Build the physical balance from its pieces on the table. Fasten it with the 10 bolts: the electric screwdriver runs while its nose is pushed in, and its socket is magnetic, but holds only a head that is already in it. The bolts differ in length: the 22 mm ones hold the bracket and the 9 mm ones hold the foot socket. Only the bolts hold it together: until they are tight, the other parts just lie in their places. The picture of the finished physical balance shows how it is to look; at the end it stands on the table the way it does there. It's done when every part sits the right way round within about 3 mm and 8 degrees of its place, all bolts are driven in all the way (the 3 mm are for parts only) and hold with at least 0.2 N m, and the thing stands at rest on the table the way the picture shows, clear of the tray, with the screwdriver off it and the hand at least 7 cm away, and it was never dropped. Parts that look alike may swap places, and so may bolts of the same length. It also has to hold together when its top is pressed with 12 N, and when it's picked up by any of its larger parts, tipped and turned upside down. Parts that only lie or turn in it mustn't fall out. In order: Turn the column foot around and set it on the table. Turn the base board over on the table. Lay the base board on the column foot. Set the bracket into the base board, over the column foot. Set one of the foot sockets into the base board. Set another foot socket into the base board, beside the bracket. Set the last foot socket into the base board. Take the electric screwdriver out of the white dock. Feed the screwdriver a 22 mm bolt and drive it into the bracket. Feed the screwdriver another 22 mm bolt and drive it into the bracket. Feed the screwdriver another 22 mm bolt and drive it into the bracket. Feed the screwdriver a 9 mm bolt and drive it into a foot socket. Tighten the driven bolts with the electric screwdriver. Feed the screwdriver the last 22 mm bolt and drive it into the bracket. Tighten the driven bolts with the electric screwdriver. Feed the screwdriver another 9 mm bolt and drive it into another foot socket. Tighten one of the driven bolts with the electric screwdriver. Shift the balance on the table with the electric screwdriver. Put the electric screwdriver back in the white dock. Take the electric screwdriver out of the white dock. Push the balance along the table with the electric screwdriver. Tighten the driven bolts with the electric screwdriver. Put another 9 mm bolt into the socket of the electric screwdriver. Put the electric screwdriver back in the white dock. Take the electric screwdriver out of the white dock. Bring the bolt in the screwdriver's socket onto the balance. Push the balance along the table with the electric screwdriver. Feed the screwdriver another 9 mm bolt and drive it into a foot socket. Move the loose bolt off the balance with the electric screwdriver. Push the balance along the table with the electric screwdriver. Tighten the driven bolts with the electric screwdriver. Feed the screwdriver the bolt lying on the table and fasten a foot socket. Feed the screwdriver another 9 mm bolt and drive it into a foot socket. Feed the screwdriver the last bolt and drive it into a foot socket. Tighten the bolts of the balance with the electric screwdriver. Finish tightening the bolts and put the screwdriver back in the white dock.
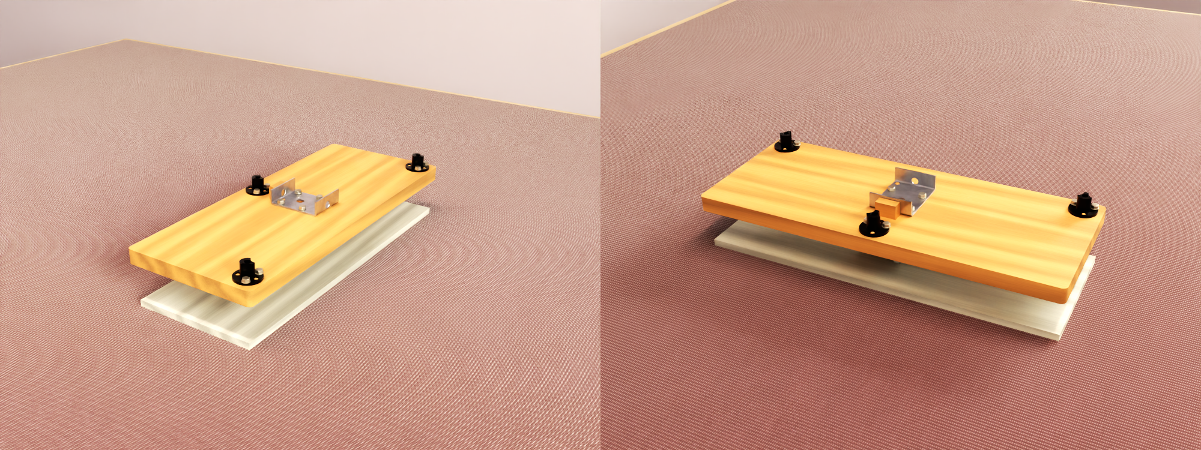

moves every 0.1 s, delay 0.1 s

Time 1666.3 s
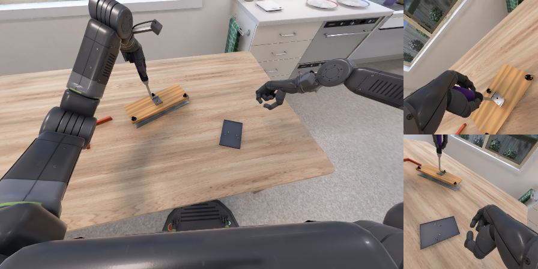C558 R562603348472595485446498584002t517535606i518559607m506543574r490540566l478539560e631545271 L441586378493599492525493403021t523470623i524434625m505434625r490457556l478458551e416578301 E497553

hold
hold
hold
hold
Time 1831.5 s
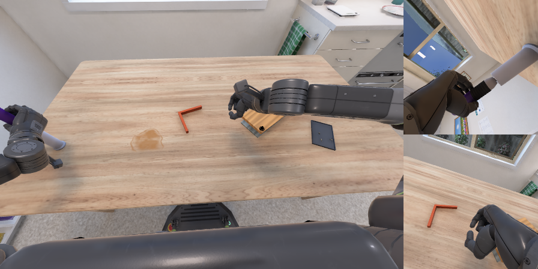C558 R529595330462592503503498600001t517535606i518559607m507543574r490540566l479539560e623545282 L343593318402502520480493402023t515473624i521434625m504435625r488435622l473438609e366548221 E497553

hold
L501499500
hold
hold
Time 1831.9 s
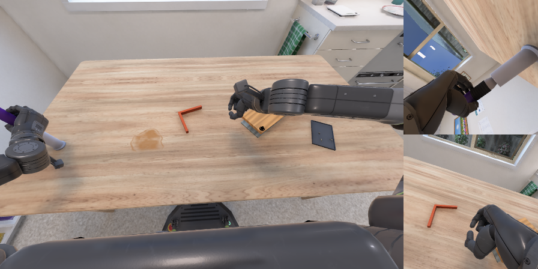C558 R529595330462592503503498600001t517535606i518559607m507543574r490540566l479539560e623545282 L343594318402502520480493402023t515473624i521434625m504435625r488435622l473438609e366548221 E497553

hold
hold
hold
hold
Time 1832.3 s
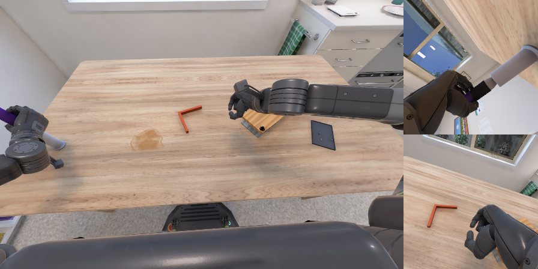C558 R529595330462592503503498600001t517535606i518559607m507543574r490540566l479539560e623545282 L343594318402502520480493402023t515473624i521434625m504435625r488435622l473438609e366549221 E497553

hold
hold
hold
hold
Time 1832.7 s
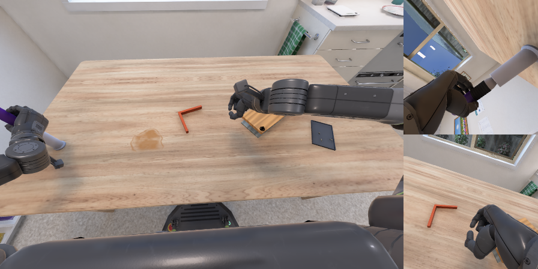C558 R529595330462592503503498600001t517535606i518559607m507543574r490540566l479539560e623545282 L343594318402502520480493402023t515473624i521434625m504435625r488435622l473438609e366548221 E497553

hold
hold
hold
hold
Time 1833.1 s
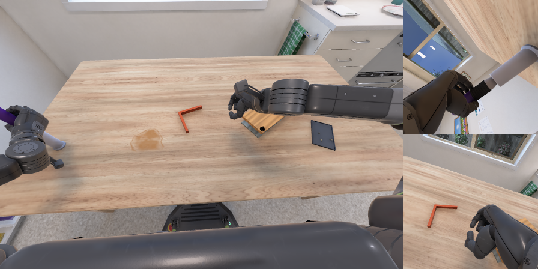C558 R529595330462592503503498600001t517535606i518559607m507543574r490540566l479539560e623545282 L343594318402502520480493402023t515473624i521434625m504435625r488435622l473438609e366548221 E497553

hold
hold
hold
hold
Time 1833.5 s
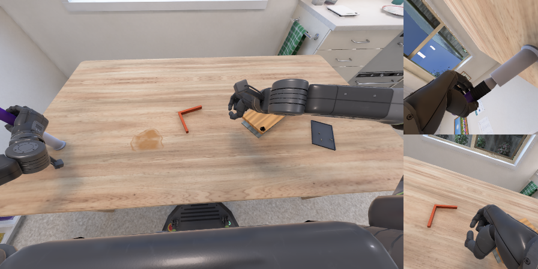C558 R529595330462592503503498600001t517535606i518559607m507543574r490540566l479539560e623545282 L343594318402502520480493402023t515473624i521434625m504435625r488435622l473438609e366548221 E497553

hold
Ll500502499
hold
hold
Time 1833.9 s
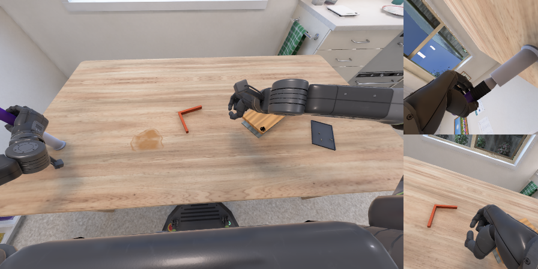C558 R529595330462592503503498600001t517535606i518559607m507543574r490540566l479539560e623545282 L343594318402502520480493402023t515473624i521434625m504435625r488435622l472439608e366548221 E497553

hold
hold
hold
hold
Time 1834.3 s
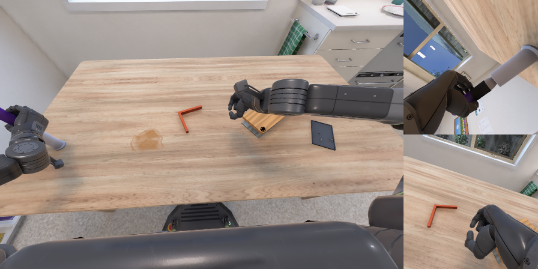C558 R529595330462592503503498600001t517535606i518559607m507543574r490540566l479539560e623545282 L343594318402502520480493402023t515473624i521434625m504435625r488435622l472439608e366548221 E497553

hold
hold
hold
hold
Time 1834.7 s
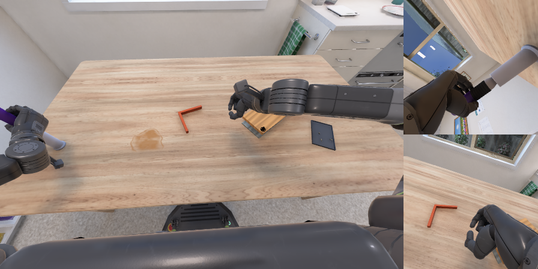C558 R529595330462592503503498600001t517535606i518559607m507543574r490540566l479539560e623545282 L343594318402502520480493402023t515473624i521434625m504435625r488435622l472439608e366548221 E497553

hold
hold
hold
hold
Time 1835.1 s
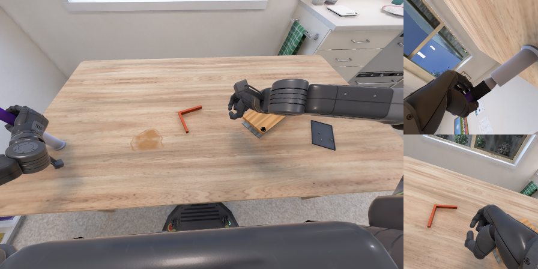C558 R529595330462592503503498600001t517535606i518559607m507543574r490540566l479539560e623545282 L343594318402502520480493402023t515473624i521434625m504435625r488435622l472439608e366548221 E497553

hold
hold
hold
hold
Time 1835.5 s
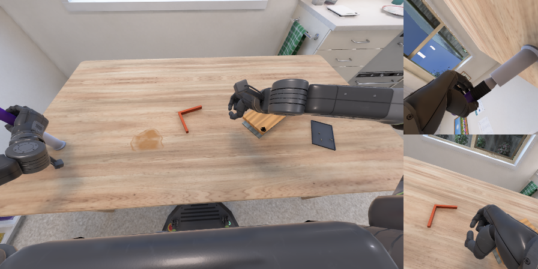C558 R529595330462592503503498600001t517535606i518559607m507543574r490540566l479539560e623545282 L343594318402502520480493402023t515473624i521434625m504435625r488435622l472439608e366548221 E497553

hold
Lt498473490
L502499500l501501500
hold
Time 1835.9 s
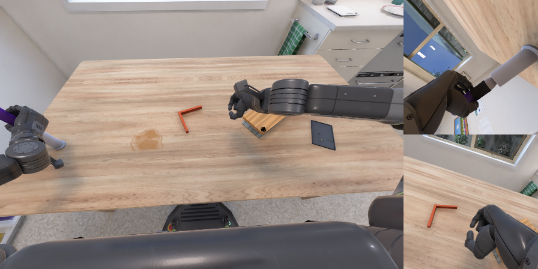C558 R529595330462592503503498600001t517535606i518559607m507543574r490540566l479539560e623545282 L343594318402502520480493402023t515473624i521434625m504435625r488435622l472439608e366548221 E497553

L501500500
L501500500
L501501499
L502500499
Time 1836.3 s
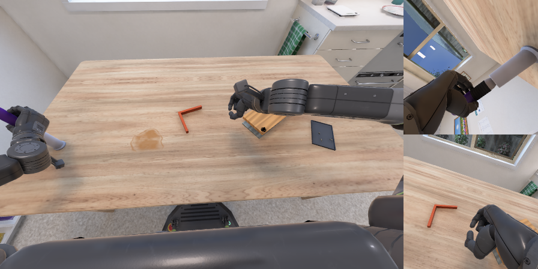C558 R529595330462592503503498600001t517535606i518559607m507543574r490540566l479539560e623545282 L343595318402502520480493402023t515473624i521434625m504435625r488435622l473439608e366549221 E497553

L502500499
L502501500
L501498500
hold
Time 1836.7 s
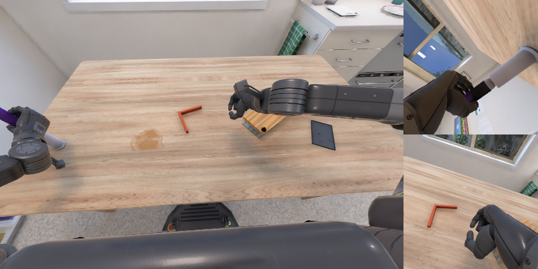C558 R529595330462592503503498600001t517535606i518559607m507543574r490540566l479539560e623545282 L343595318402501520480493402023t515473624i521434625m504435625r488435622l472439608e366549222 E497553

hold
Lt499473490
hold
hold
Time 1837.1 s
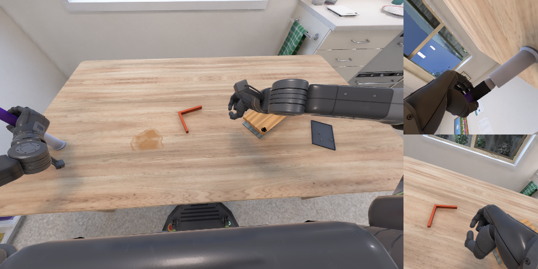C558 R529595330462592503503498600001t517535606i518559607m507543574r490540566l479539560e623545282 L343595318402502520480493402023t515473624i521434625m504435625r488435622l473439608e366549221 E497553

hold
hold
hold
hold
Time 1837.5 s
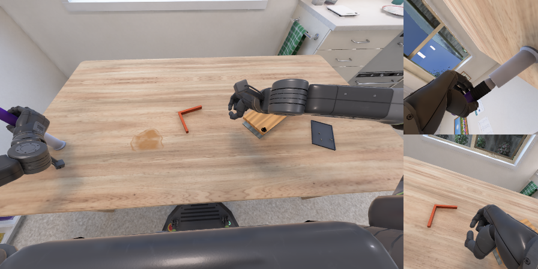C558 R529595330462592503503498600001t517535606i518559607m507543574r490540566l479539560e623545282 L343595318402502520480493402023t515473624i521434625m504435625r488435622l473439608e366549221 E497553

Ll500502500
L502498499t499471489i500517494
Lt500470489
Lt499472490l500501499
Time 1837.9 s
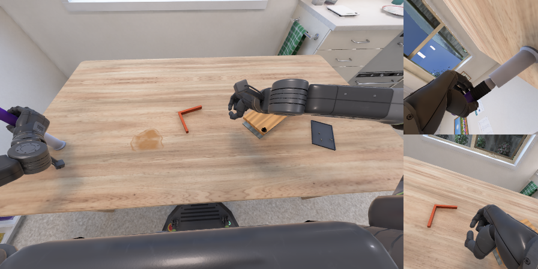C558 R529595330462592503503498600001t517535606i518559607m507543574r490540566l479539560e623545282 L343595318402502520480493402023t515473624i521434625m504435625r488435622l472439609e366549221 E497553

Lt499473490i499516494
Lt499482495i499511497m500504499r500502500
Lt500496499i500502499m500501499r500501500l500500501
Lt500501500i501499500m500499500r500499500l500499501
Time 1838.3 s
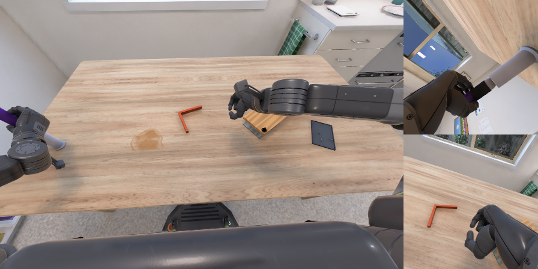C558 R530595330462592503503498600001t517535606i518559607m507543574r490540566l479539560e623545282 L343595318402502520480493402023t516473625i521434625m504435625r488435622l472439608e366549221 E497553

L501499500t500501500i501498500m500498500r500498500l500498500
Lt499501500i500498500m500498500r500497500l500497500
Lt499502500i500498500m500497500r500497500l500497500
Lt499504499i500497500m500496500r500496500l500496500
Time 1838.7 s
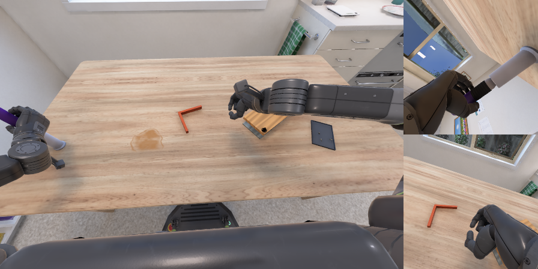C558 R529595330462592503503498600001t517535606i518559607m507543574r490540566l479539560e623545282 L343595318402502520480493402028t516475625i521431625m504433625r488432622l473436609e366549221 E497553

Lm500497500
Lt500501500i500499500l500493500
hold
Lt500500501i500499500m500498500r500498500l500494501
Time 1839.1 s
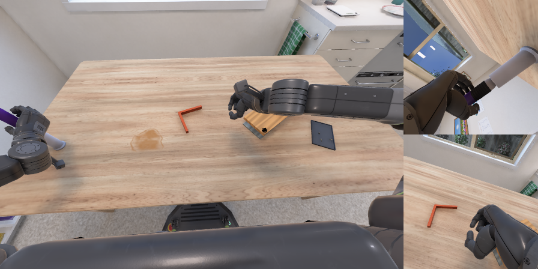C558 R529595330462592503503498600001t517535606i518559607m507543574r490540566l479539560e623545282 L343595318402502520480493402034t515479624i521429625m504429625r488429622l473430609e366549221 E497553

Lt500501500
Li500498500m500498500r500498500l500497500
hold
Lt500503500i500497500m500497500r500497500l500496500
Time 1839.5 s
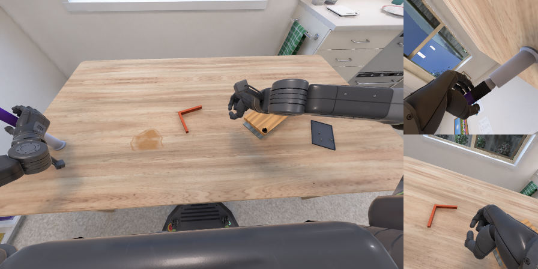C558 R529595330462592503503498600001t517535606i518559607m507543574r490540566l479539560e623545282 L343595318402502520480493402037t515479624i521427625m504427625r488427622l473425609e366549221 E497553

Li500497500
hold
hold
Lt500503500i499497500m500497500r500496499l500497500
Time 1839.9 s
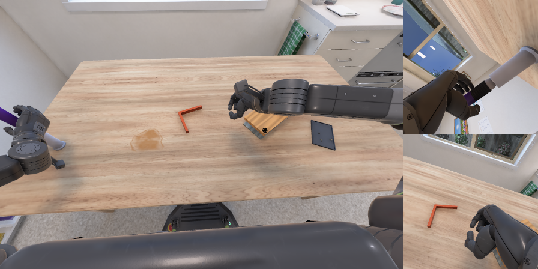C558 R529595330462592503503498600001t517535606i518559607m507543574r490540566l479539560e623545282 L343595318402502520480493402042t515482624i522424625m504424625r488424622l473422609e366549221 E497553

hold
Lt500503500r500497500
Li500499500
Lt500503500i500497500m500497500r500498500l500497500
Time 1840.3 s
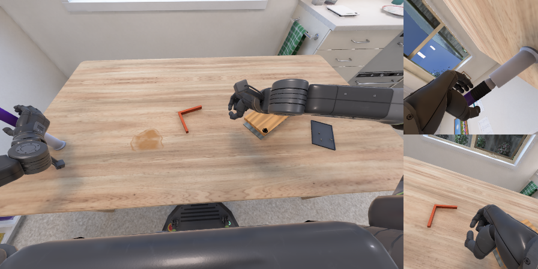C558 R529595330462592503503498600001t517535606i518559607m507543574r490540566l479539560e623545282 L343595318402502520480493402048t515485625i521422625m504422625r487420622l473419609e366549221 E497553

Lt500503500r500498500
hold
hold
Lt500501500i500499500m500499500r500499500l500499500
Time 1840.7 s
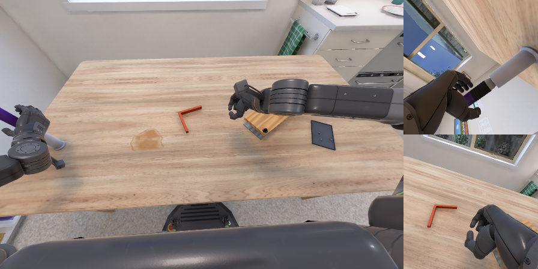C558 R529595330462592503503498600001t517535606i518559607m507543574r490540566l479539560e623545282 L343595318402502520480493402053t515487625i521419625m504419625r487419622l473416609e366549221 E497553

hold
Lr500499500
L503498500
L505498499
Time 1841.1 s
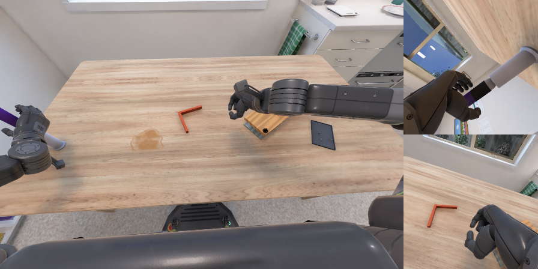C558 R529595330462592503503498600001t517535606i518559607m507543574r490540566l479539560e623545282 L343595318402502520480493402054t515488625i521418625m504418625r487418622l473415609e366549221 E497553

L507498499
L508498498
L510498498
L512498497
